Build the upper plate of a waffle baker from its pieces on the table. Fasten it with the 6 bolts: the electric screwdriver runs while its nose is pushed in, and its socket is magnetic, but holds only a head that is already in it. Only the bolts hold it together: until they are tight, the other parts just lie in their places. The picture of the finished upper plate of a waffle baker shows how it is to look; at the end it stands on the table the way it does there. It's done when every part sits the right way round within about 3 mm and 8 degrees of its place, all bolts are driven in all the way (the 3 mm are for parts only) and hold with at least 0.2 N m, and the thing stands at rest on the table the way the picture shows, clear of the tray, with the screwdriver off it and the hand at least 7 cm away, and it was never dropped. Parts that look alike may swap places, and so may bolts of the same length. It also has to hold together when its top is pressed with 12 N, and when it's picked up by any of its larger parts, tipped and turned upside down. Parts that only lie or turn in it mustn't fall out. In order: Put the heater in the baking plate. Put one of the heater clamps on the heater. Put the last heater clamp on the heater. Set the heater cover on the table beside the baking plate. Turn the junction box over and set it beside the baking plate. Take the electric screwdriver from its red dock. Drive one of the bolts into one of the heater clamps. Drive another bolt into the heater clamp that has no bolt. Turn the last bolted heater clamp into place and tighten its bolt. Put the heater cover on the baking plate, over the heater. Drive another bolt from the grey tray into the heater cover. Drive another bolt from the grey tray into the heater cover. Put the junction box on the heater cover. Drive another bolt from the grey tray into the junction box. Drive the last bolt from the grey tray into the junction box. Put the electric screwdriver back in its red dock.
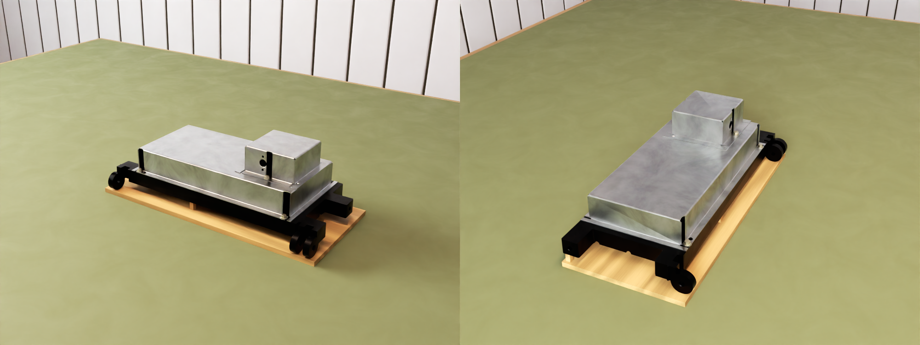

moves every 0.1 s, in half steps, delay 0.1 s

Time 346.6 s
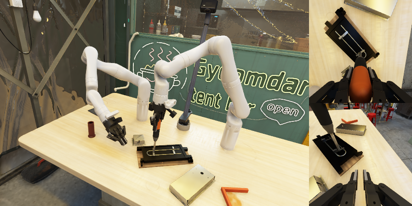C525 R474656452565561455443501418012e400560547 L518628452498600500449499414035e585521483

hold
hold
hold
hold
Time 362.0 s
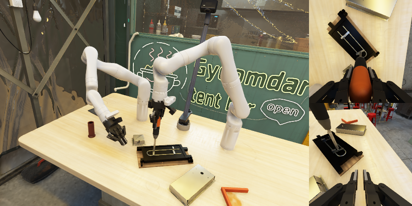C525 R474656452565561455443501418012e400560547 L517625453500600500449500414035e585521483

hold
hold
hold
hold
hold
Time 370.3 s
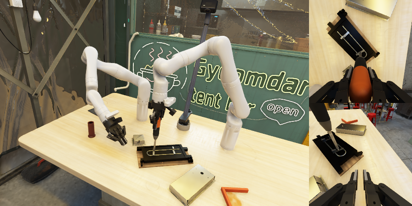C525 R474656452565561455443501418012e400560547 L517626452500600500449500414035e584521482

L500510500
L500510500
L500510500
L498512501
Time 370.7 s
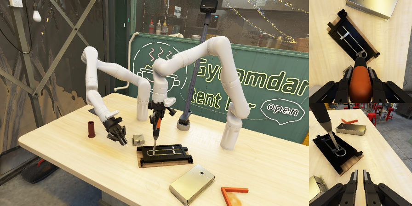C525 R474656452565561455443501418012e400560547 L517626452500600500449501414035e584521482

L499512503
L500514504
L502502499
hold
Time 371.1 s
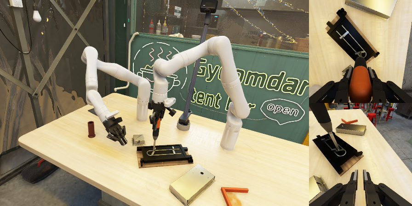C525 R474656452565561455443501418012e400560547 L517627452499600500449500414035e584521483

hold
hold
hold
hold
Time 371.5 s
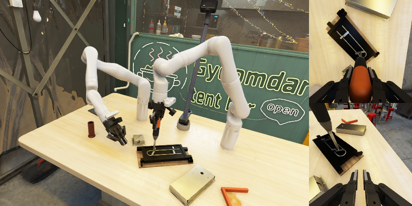C525 R474656452565561455443501418012e400560547 L517626452500600500449500414035e584521482

hold
hold
hold
hold
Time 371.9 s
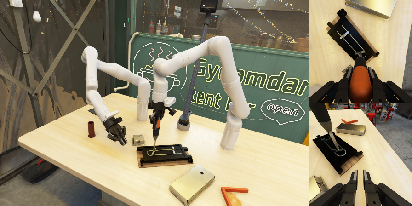C525 R474656452565561455443501418012e400560547 L517626452500600500449500414035e584521482

hold
hold
hold
L501504502
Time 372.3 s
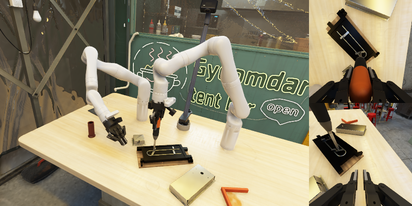C525 R474656452565561455443501418012e400560547 L517626452500600500449500414035e584521482

hold
L503504501
L502506499
L502506499
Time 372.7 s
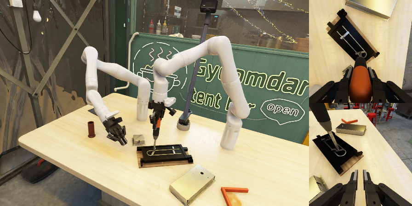C525 R474656452565561455443501418012e400560547 L517626452500600500449500414035e585521483

L504506498
L504506500
L504506503
L501506506
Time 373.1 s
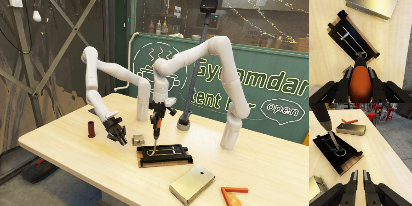C525 R474656452565561455443501418012e400560547 L518626452500600500449500414035e585521482

L499506507
L498506505
L497506504
L498508501
